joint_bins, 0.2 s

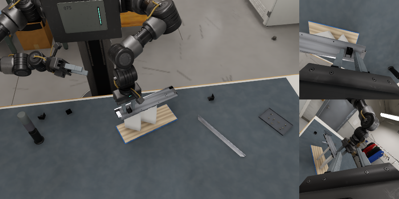R joints 71 46 -90 137 8 -25 9, 455 -11 345, 42 91 0, 45 -21 87, 48. L joints 111 17 -116 88 -71 21 0, 575 167 211, 0 0 -100, 34 -94 0, 32. Torso joints 706. Base. Camera 1236 158 1099, -61 10 -78, 15 99 1

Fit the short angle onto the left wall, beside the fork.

128 128 128 128 128 128 128 110 137 128 128 130 126 135 128 115 128 128 128 128
